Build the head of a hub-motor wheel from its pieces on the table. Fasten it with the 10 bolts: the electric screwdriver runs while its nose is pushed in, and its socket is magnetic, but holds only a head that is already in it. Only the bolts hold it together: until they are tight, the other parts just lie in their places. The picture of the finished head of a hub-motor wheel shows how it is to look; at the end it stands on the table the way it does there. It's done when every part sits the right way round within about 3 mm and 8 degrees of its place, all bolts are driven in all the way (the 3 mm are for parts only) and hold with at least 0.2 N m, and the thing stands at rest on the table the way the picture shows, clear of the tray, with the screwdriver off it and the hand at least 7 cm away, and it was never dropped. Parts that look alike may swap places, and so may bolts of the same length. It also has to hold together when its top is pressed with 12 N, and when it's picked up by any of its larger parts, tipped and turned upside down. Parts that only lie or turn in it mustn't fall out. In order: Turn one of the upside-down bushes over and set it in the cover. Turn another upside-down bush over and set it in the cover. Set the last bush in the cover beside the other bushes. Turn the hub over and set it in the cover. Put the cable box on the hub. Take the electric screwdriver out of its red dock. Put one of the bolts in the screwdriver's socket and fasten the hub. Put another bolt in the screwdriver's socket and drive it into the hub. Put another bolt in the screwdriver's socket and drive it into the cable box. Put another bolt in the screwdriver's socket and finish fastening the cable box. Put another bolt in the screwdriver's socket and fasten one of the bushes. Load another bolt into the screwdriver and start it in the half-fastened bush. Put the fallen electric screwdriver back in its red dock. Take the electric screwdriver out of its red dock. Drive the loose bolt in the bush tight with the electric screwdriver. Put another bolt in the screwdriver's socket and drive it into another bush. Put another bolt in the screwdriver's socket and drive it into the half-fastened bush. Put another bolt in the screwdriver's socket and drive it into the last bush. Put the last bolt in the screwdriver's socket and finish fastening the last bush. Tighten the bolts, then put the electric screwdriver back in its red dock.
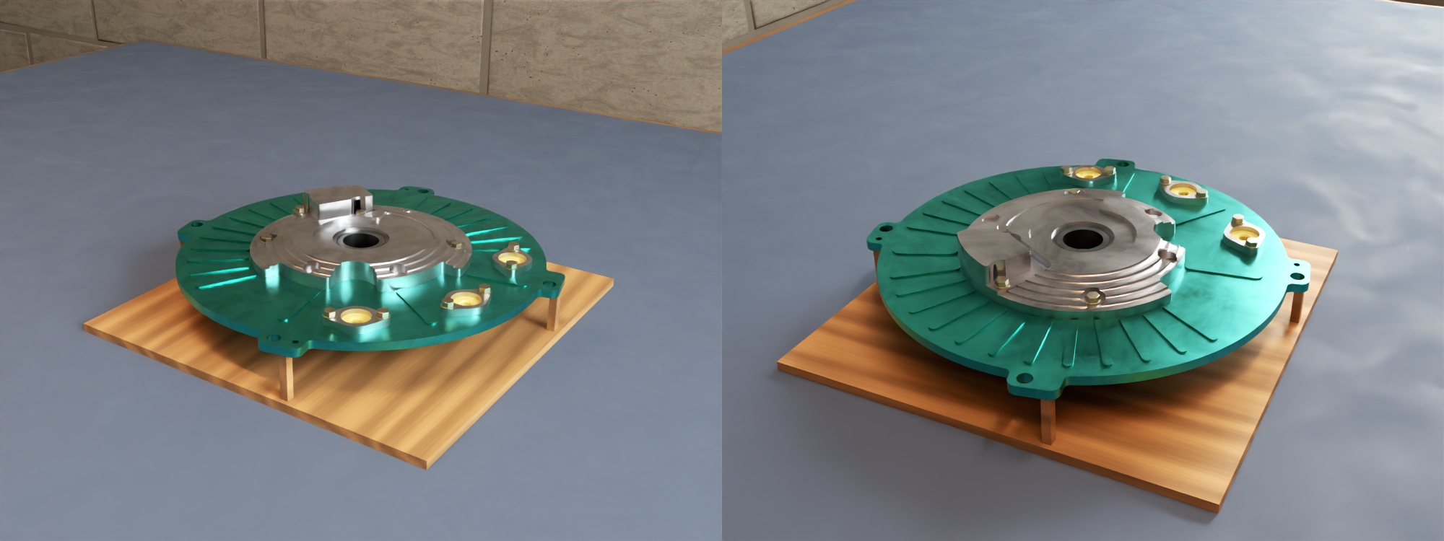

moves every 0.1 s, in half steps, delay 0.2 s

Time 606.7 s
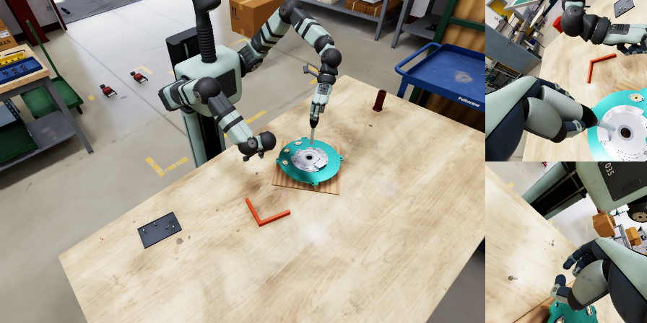C546 R499721468509599510467494594004t514527591i515552591m505537562r491534556e459639466 L553678476495600498535504593027t513481604i519441606m505442606r492464547e537617564

R495534503489484507500
R493526502494490504500
R493518502497494503500
hold
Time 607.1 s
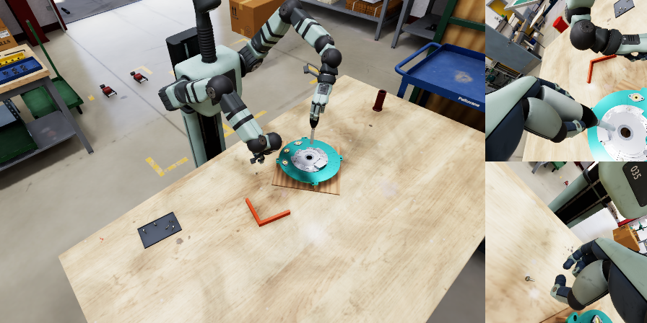C546 R498731468501600500451500587004t514527591i515552591m505537562r491534556e469643474 L553678476495600498535504593027t513481604i519441606m505442606r492464547e537617564

Lt501470488
Lt501470489
Lm500514494
Lt503470489
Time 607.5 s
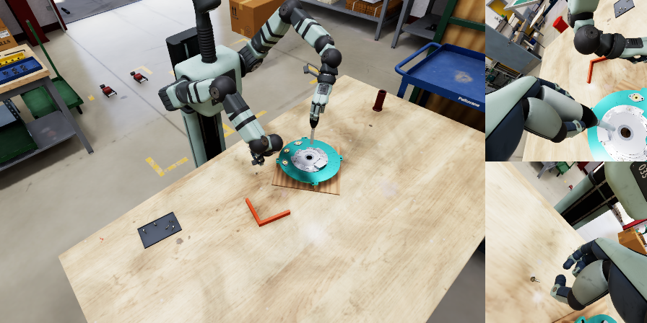C546 R497732468500600500449500586004t514527591i515552591m505537562r491534556e470644474 L553678476495600498535504593027t512481604i519441606m505442606r492464547e537617564

hold
hold
Lt504470489
hold
hold
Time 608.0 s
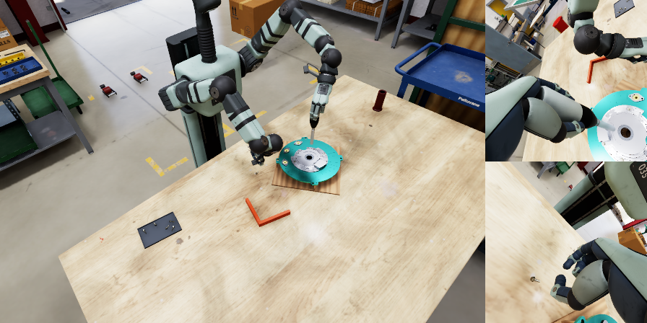C546 R497732468500600500450500586004t514527591i515552591m505537562r491534556e470644474 L553678476495600498535504593027t511481604i520441606m506441606r492464547e537617564

hold
hold
Lt504470489
hold
hold
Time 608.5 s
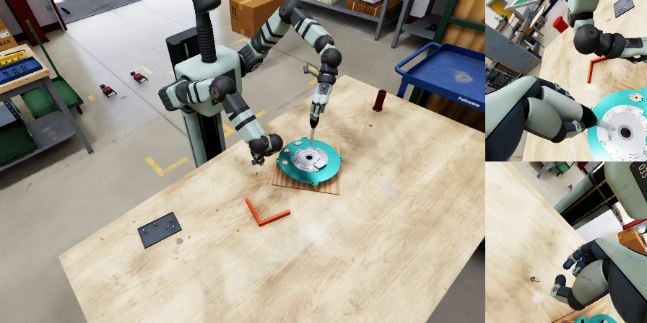C546 R497732468500600500450500586004t514527591i515552591m505537562r491534556e470644474 L553678476495600498535504593027t511481604i520441606m506441606r492464547e537617564

hold
Lt504470489
R497502501
R498508499
R496514499
